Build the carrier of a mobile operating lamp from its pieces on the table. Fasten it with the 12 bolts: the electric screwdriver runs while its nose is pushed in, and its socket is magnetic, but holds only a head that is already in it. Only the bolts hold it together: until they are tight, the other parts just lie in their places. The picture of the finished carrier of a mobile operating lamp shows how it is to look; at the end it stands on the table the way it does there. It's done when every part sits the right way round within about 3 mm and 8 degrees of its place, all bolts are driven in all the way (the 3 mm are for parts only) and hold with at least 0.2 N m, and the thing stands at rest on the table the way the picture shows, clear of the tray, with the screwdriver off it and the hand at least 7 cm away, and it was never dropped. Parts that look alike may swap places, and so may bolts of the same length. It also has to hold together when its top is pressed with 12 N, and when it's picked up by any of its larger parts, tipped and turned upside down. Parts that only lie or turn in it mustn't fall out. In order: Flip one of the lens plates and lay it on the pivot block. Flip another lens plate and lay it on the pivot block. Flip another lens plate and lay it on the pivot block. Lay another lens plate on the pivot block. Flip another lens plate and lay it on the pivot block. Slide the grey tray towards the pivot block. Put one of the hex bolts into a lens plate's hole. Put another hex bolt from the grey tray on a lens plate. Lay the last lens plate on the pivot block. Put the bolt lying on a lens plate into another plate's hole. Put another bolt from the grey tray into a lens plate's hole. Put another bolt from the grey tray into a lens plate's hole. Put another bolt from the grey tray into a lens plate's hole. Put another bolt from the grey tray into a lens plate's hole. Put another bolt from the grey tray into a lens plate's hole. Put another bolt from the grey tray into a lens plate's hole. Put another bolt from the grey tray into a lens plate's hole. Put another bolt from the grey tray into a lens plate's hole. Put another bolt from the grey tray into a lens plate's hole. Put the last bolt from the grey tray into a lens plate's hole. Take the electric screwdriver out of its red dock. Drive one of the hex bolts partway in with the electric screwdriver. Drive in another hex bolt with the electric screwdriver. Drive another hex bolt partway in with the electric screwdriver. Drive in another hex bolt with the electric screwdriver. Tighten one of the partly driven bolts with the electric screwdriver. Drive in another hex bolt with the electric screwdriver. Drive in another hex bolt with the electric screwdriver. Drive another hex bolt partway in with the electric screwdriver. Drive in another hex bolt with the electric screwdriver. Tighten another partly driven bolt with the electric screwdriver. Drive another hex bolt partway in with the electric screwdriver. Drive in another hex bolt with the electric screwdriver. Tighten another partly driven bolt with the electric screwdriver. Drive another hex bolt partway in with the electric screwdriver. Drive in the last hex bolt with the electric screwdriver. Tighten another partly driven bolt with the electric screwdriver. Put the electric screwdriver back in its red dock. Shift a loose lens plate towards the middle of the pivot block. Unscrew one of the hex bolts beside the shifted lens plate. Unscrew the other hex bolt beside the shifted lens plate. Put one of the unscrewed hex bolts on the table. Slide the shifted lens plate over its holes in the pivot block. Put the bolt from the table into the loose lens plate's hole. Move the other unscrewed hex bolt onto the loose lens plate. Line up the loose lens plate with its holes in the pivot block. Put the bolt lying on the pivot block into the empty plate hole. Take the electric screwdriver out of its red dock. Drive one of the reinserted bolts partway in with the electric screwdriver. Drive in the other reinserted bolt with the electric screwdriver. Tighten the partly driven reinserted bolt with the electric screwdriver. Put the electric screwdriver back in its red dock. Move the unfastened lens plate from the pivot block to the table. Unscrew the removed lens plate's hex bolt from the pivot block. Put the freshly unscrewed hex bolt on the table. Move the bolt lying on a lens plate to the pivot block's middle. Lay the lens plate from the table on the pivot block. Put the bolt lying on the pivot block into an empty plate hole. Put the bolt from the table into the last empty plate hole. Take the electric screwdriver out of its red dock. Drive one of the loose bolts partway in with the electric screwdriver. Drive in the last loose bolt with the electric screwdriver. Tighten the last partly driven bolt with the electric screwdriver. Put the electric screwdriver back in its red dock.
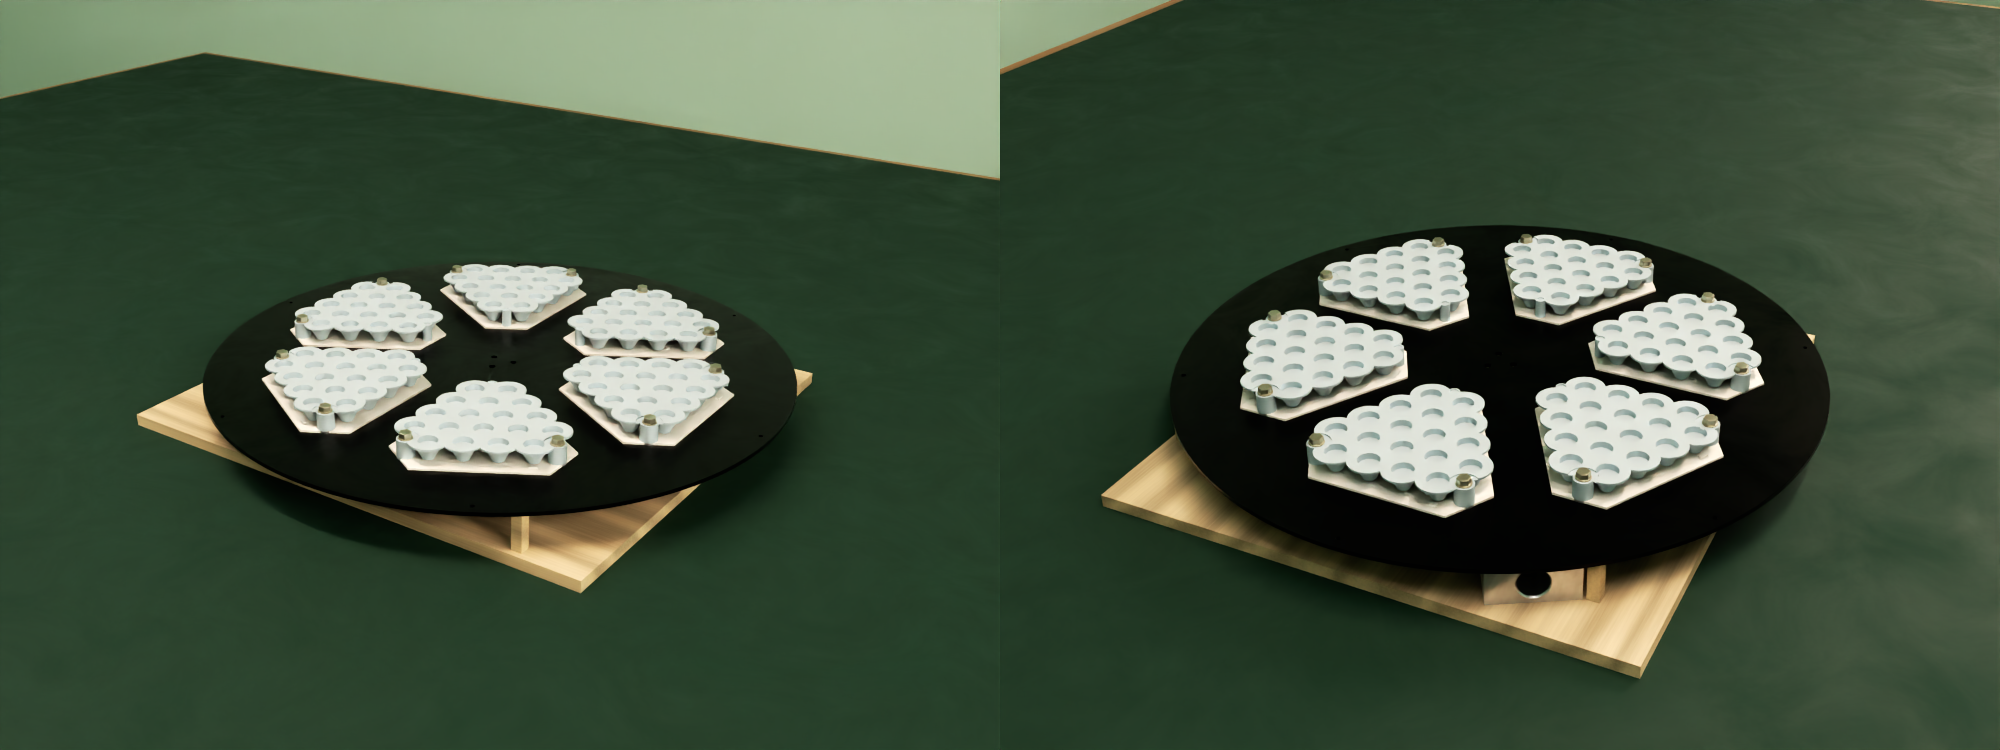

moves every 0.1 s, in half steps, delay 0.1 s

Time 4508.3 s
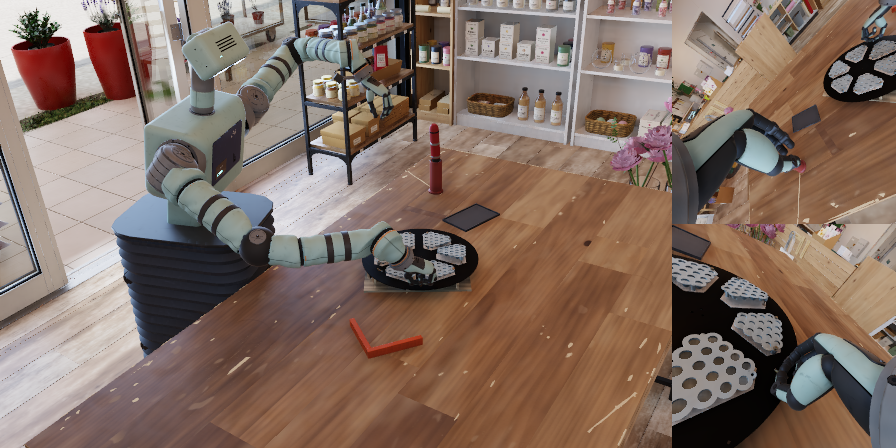C529 R535746608499596527600502497000t515534590i516545591m505537555e440699586 L523680739500600501411499546010t513473605i518449605m503450605e457647809

R480488500500482500500
R476494501501478501500m500500501
R475498503501476501500
R475498503500474500500m500500501
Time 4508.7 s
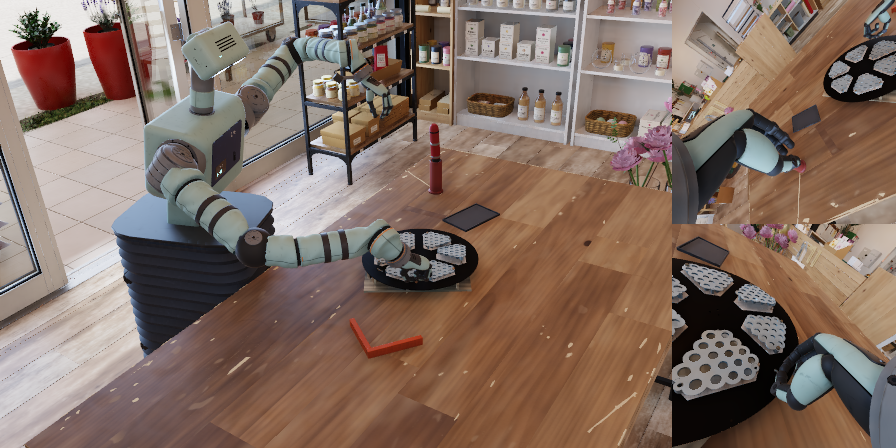C529 R531744608495597526599502512000t515534590i516545591m505537556e438699585 L523680739500600501411499546010t513473605i518449605m503450605e457647809

R472498503500472500500
R472498503500474500500
R472498503500474500500
R472498503501474501500
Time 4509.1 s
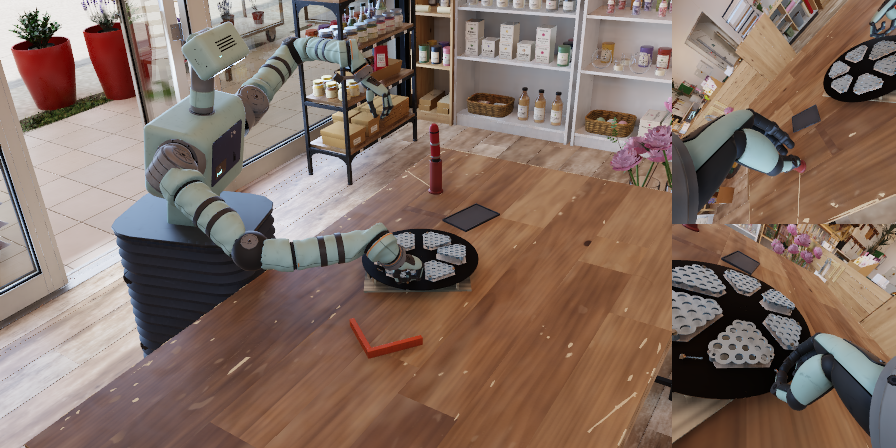C529 R525744608491597524595502531000t515534590i516545591m505537557e436700583 L523680739500600501411499546010t513473605i518449605m503450605e457647809

R473498501501474501500
R473498501500474500500
R475498503500474500500
R475498503500474500500
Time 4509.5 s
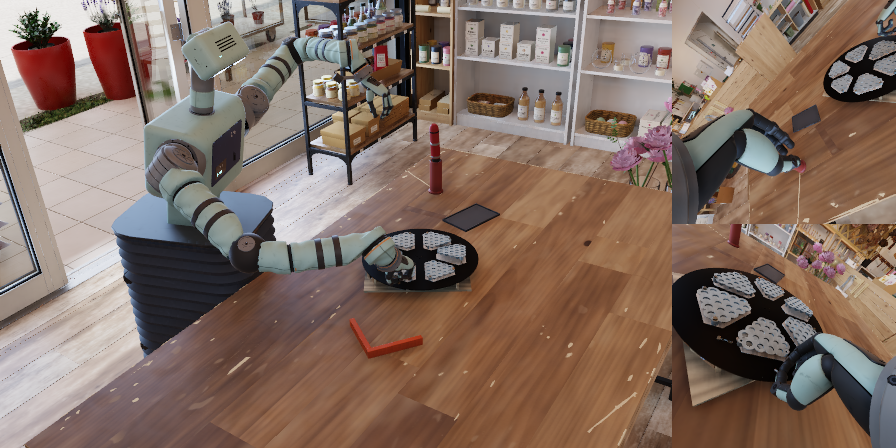C529 R519745609486597521587502550000t515534590i516545591m505537557e435701582 L523680739500600501411499546010t513473605i518449605m503450605e457647809

R473498501501474501500
R473498501501474501500
R473498501500474500500
R473498501500474500500
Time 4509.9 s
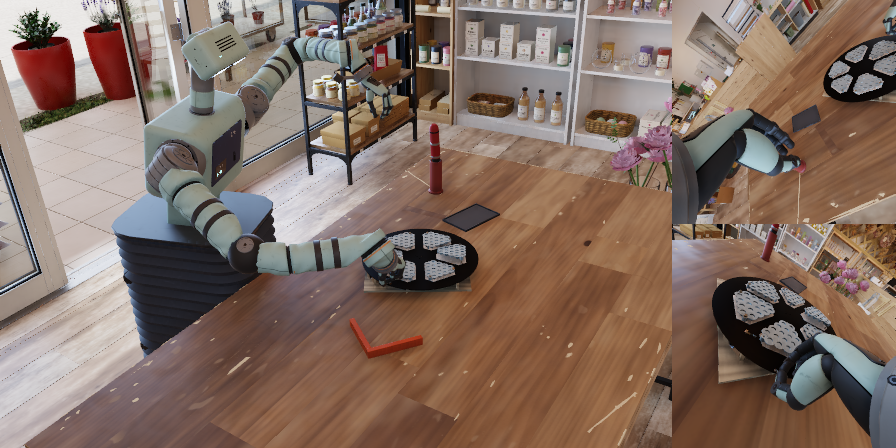C529 R514745609481597518575502567000t515534590i516545591m505537557e435701582 L523680739500600501411499546010t513473605i518449605m503450605e457647809

R472496503500474500500
R472496503500474500500
R472498503501474501500
R473498501501474501500
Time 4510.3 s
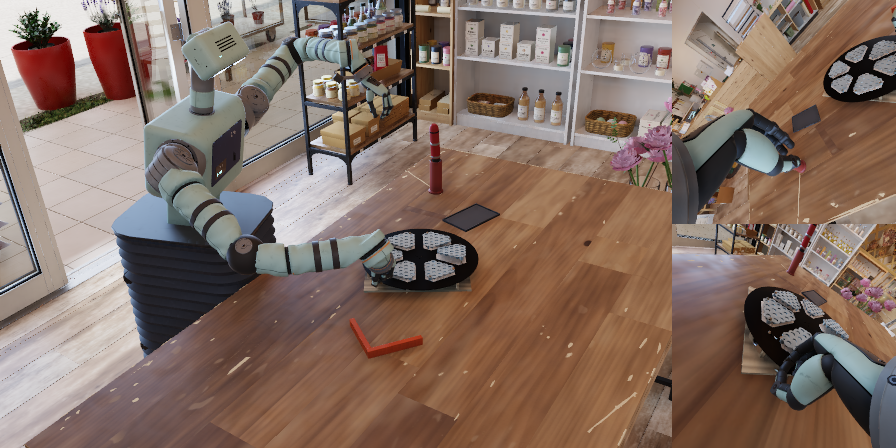C529 R508745609479597514560501580000t515534590i516545591m505537557e434701582 L523680739500600501411499546010t513473605i518449605m503450605e457647809

R473496501500474500500i500499500
R473496501499474501500
R472498503499474501500
R472496505500474500500
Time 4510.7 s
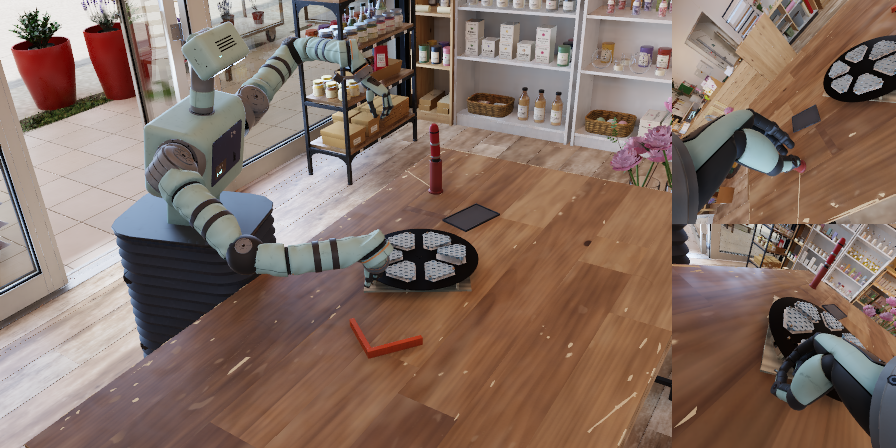C529 R502745609476597509542502591000t515534590i516545591m505537557e434701581 L523680739500600501411499546010t513473605i518449605m503450605e457647809

R472496505500474500500
R473496504501474501500i500498499
R473496504501474501500
R472498503500474500500
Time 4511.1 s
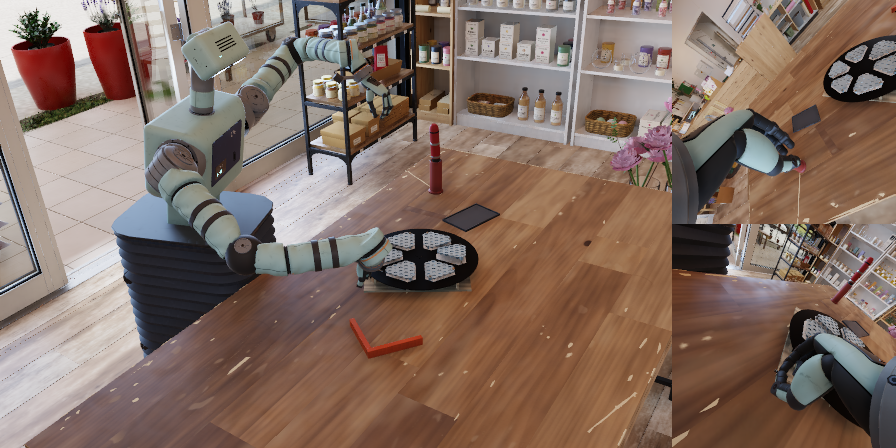C529 R496745609474596504523502597000t515534590i516545591m505537557e434701581 L523680739500600502411499546010t513473605i518449605m503450605e457647809

R472500503500474500500
R473498501500474500500
R473498501500474500500
R472498503499474501500
